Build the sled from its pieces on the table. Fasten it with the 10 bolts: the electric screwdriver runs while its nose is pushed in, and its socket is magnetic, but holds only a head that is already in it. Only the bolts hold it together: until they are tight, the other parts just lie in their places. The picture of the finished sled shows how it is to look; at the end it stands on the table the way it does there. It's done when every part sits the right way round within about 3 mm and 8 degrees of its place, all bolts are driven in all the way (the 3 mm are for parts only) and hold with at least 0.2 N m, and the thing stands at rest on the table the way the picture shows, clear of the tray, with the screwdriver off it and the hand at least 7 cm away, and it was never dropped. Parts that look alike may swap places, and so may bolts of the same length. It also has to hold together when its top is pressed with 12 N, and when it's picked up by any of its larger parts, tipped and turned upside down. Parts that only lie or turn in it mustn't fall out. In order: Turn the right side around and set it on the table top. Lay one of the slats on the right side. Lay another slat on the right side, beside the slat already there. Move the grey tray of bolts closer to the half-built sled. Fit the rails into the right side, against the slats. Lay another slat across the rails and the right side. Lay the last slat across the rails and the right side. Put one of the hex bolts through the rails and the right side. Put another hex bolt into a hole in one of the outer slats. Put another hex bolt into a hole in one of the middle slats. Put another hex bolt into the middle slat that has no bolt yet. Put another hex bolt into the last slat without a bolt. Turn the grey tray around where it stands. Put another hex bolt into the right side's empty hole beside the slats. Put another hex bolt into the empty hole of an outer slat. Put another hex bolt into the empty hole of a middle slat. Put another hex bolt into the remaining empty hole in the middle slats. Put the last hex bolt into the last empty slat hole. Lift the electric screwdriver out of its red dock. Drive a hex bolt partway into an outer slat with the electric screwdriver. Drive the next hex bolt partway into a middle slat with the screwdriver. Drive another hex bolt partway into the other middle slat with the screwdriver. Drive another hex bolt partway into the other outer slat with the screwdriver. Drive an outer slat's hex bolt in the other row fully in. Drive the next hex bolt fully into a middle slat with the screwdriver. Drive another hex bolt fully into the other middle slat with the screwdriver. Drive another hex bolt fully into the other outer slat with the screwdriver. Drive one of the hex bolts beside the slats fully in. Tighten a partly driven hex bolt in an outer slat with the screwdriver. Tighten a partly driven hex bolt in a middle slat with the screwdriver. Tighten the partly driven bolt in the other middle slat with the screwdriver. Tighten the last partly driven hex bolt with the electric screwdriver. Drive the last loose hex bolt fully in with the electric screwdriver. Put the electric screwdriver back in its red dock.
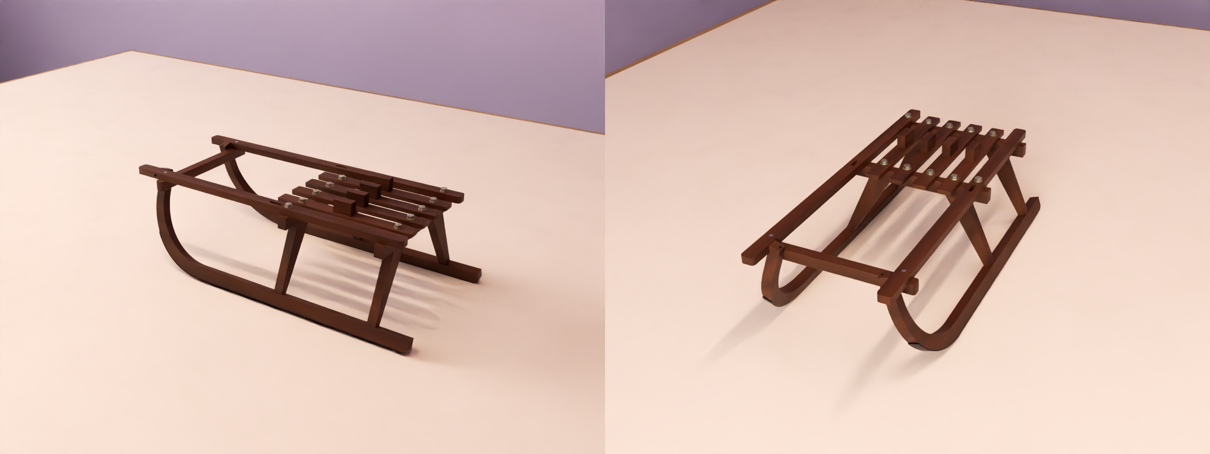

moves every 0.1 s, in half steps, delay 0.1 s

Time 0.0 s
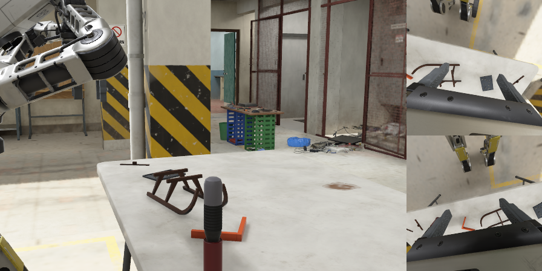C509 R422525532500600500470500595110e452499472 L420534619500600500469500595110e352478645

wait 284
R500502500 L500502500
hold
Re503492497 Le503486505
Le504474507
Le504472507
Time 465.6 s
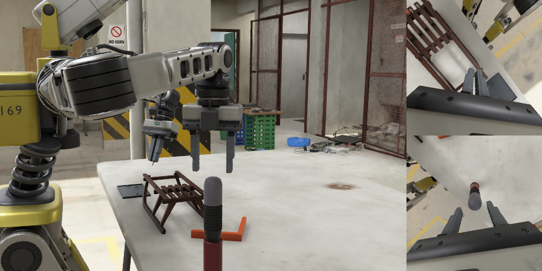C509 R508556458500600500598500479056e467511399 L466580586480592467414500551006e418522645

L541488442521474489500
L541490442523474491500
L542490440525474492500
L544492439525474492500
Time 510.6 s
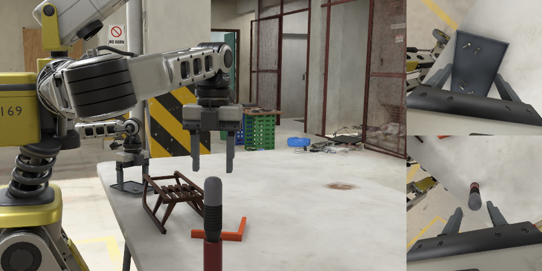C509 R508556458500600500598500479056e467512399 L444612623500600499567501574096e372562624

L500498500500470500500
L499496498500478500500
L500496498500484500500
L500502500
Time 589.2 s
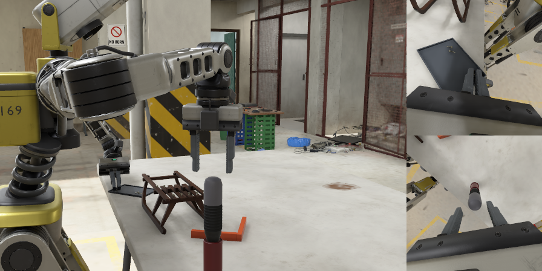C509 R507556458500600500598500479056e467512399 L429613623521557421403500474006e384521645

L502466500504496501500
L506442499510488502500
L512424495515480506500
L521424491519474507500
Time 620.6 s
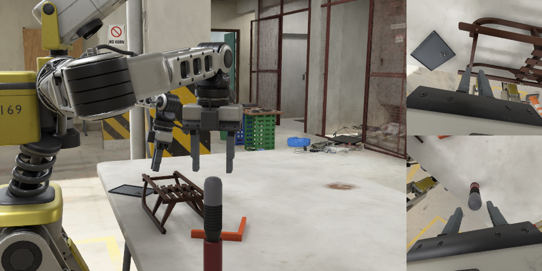C509 R507556458500600500598500479056e467512399 L465589591481598496527501404017e426529642

L457532582502504482500
L460540577502504482500
L468552562503504486500
L477560544503502488500
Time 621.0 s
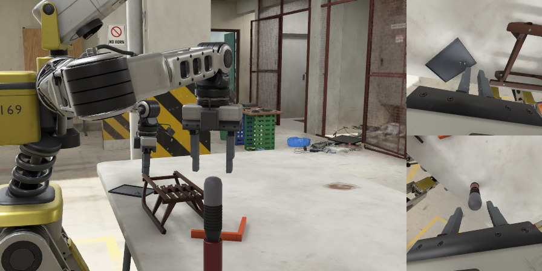C509 R507556458500600500598500479056e467512399 L455597609494600498525500403017e401525647

L488556524502502492500
L496548509501502494500
L500536502
L500526500
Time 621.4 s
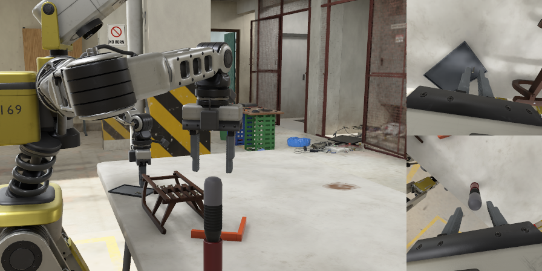C509 R507556458500600500598500479056e467512399 L453609613500600499523499403017e395525646

L500512500
hold
L500500500
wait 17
L500500500500498500496
L500504500
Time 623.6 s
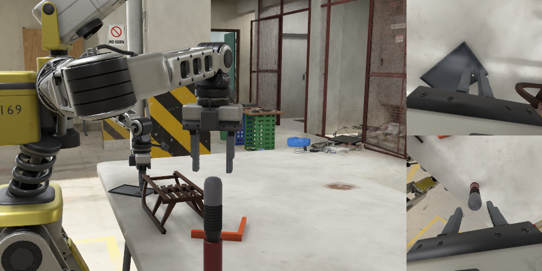C509 R507556458500600500598500479056e467512399 L453611613500600499523500403017e396527646

L500508500500498500496
L500510500
L500510500
L500510500
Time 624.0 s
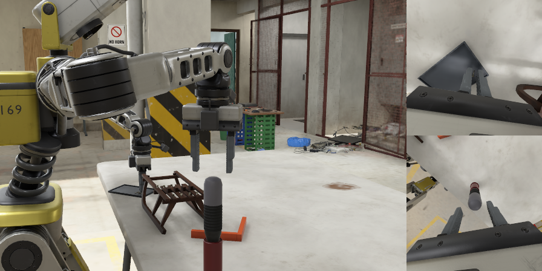C509 R507556458500600500598500479056e467512399 L453613613500600499525499403011e396527646

L500508500
L500506500
L500506500
L500506500
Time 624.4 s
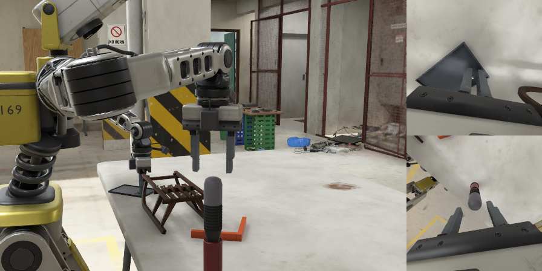C509 R507556458500600500598500479056e467512399 L453614613500600500525500403011e397528646

L500504500
L500500500
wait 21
L502500500
L502502500500500500497
hold
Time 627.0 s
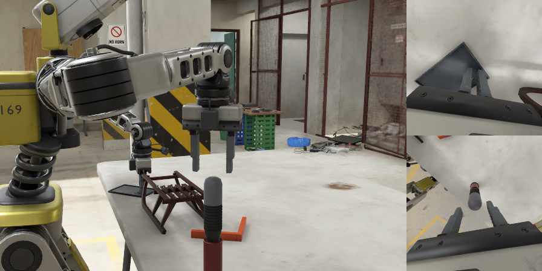C509 R507556458500600500598500479056e467512399 L453615613500600500525500403011e397528646

L500502500500500500497
L500502500
L500502500500500500497
hold
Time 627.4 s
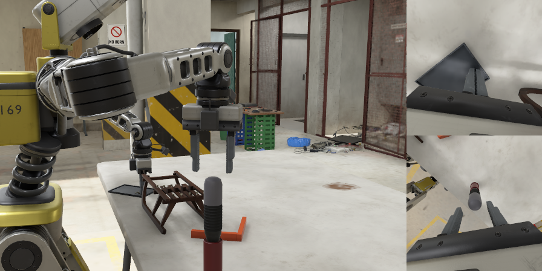C509 R507556458500600500598500479056e467512399 L454615614500600500525500403001e397528646

hold
L500502498500500500505
hold
hold
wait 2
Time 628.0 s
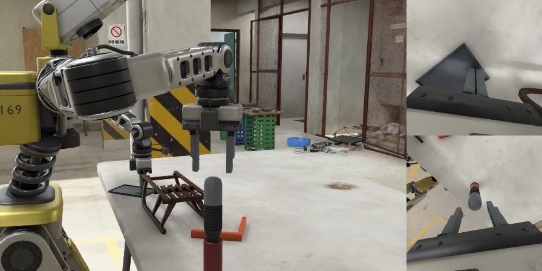C509 R507556458500600500598500479056e467512399 L454615613500600500525500403001e397528646

hold
hold
hold
hold
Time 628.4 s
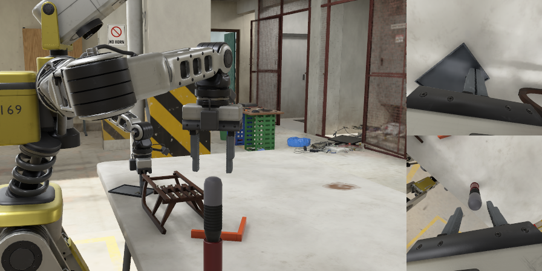C509 R507556458500600500598500479056e467512399 L454615613500600500525500403001e397528646

hold
hold
hold
hold
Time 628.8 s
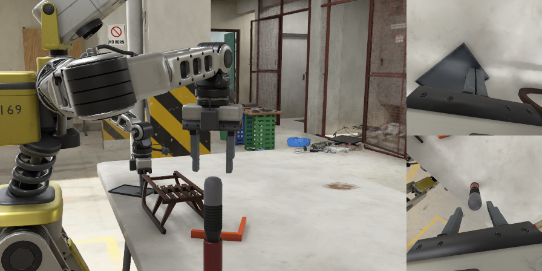C509 R507556458500600500598500479056e467512399 L454615613500600500525500403001e397528646

hold
hold
hold
hold
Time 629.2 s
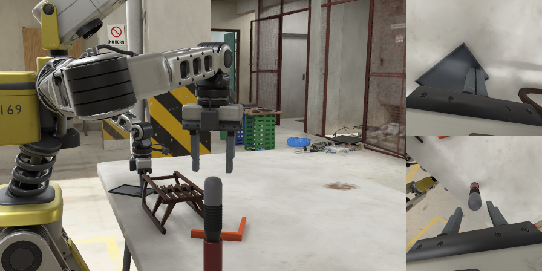C509 R507556458500600500598500479056e467512399 L454615613500600500525500403001e397528646

hold
L500498500
L500486500
L500476500500506500500
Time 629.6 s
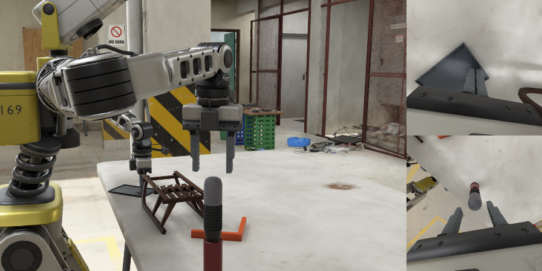C509 R507556458500600500598500479056e467512399 L454614613500600500525500403001e397528646

L500478500500518500500
L500486502500530500505
L500490502500534500500
L500492500500534500500
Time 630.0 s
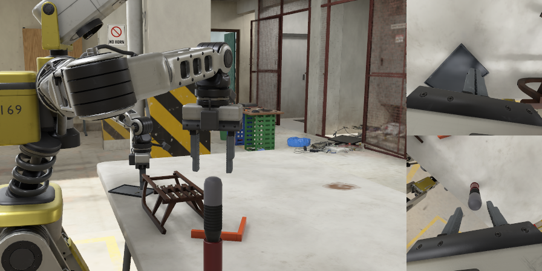C509 R507556458500600500598500479056e467512399 L453610614500600500505500400002e396526646

L500492500500534500500
L501494502500536500500
L501494504500536500500
L501496504500534500500
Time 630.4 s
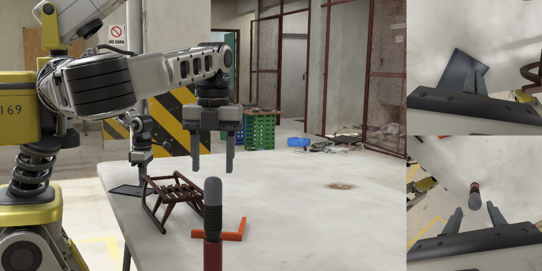C509 R507556458500600500598500479056e467512399 L454609614500600500481500402002e395526646

L501498504500534500500
L502500507500534500500
L502500507500534500500
L501500506500534500500
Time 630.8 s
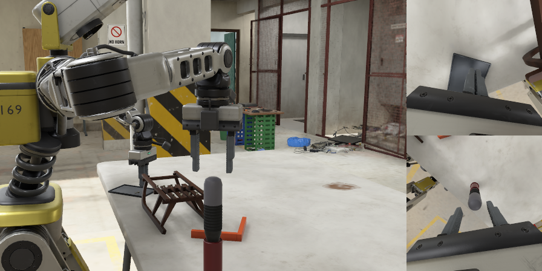C509 R507556458500600500598500479056e467512399 L454608615500600500456500410002e395526646

L501500506500534500500
L501500506500534500500
L500500508500534500500
L500500508500534500500
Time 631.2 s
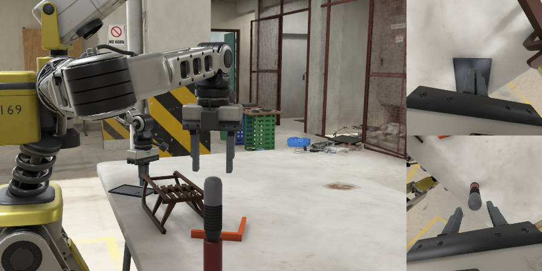C509 R507556458500600500598500479056e467512399 L454608616500600500434500425002e395525646

L501502506500534500500
L501504504500536500500
L501506502500536500500
L500508500500534500500
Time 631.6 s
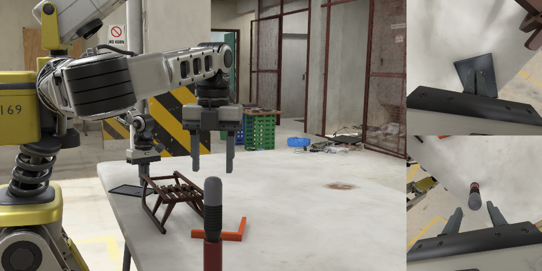C509 R507556458500600500598500479056e467512399 L454609618500600500416500445002e394525646

L500508500500534500500
L500508500500534500500
L500508500500532500500
L500508502500530500500
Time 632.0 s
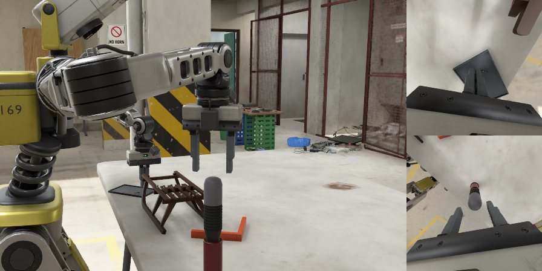C509 R507556458500600500598500479056e467512399 L454610618500600500405500469002e395526646

L500508502500524500500
L500508500500518500500
L500510498500510500500
L500512500
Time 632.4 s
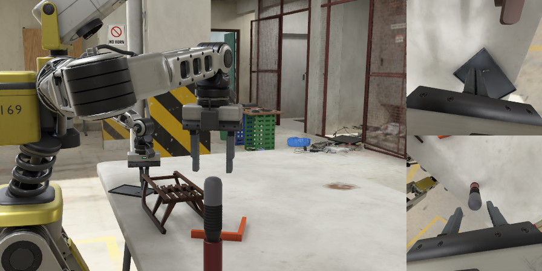C509 R507556458500600500598500479056e467512399 L454613618500600500401500486002e396527646

L500512502
L500512500e508498500
hold
hold
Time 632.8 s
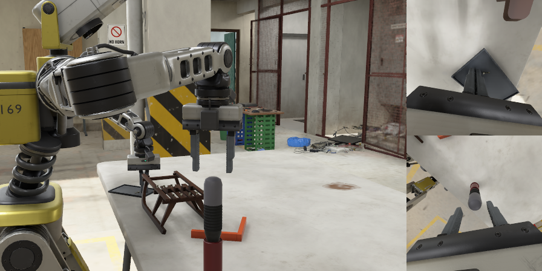C509 R508556458500600500598500479056e467511399 L454615618500600500401500486002e396527646

hold
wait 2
L500500500500500500515
L500500500500500500509
hold
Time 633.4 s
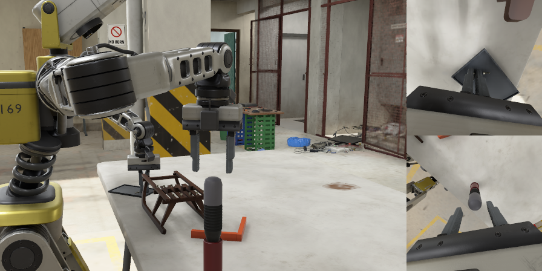C509 R507556458500600500598500479056e467511399 L454615618500600500401500486013e397527646

hold
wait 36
L500490500
L500474500
L500458500492500498500
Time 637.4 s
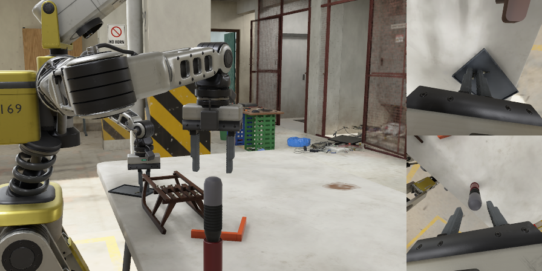C509 R508556458500600500598500479056e467511399 L454613618500600500401500486011e396526646

L500444500478500497500
L500440500468500496500
L500444502466500496506
L500450502466500496500
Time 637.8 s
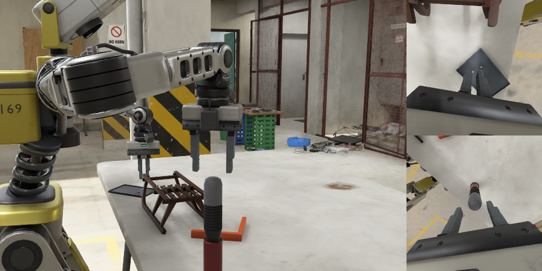C509 R507556458500600500598500479056e467511399 L454601618503598482401500486014e389521646

L500452502466500496500
L500452502466500498500
L500454502464500497500
L501464506464500495500
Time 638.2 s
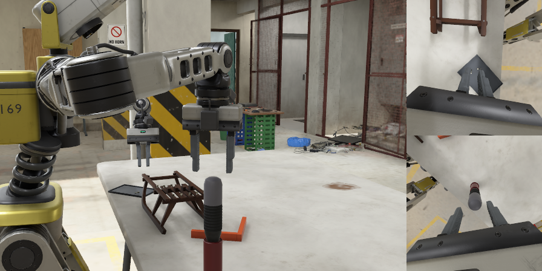C509 R507556458500600500598500479056e467511399 L454590618506590458401500486017e383517645

L499478514466500496500
L497502514466502496500
L498528508464502495500
L501542504464500495500
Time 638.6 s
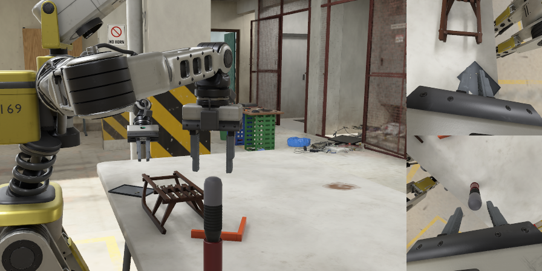C509 R507556458500600500598500479056e467511399 L454588621509576435401500486017e383517645

L501546502466500496500
L500548502468500494500
L500552502468500494500
L500550502476500496500
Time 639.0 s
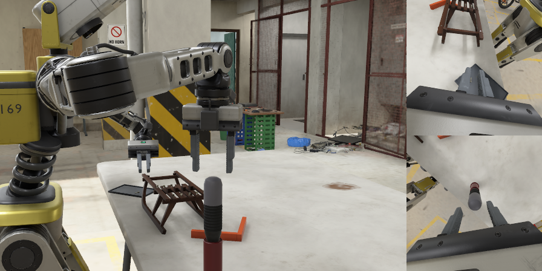C509 R507556458500600500598500479056e467511399 L454598622511556418401500486017e391524646

L500544500486500499500
L500534500494500501500e527522498
L498528500
L500516500
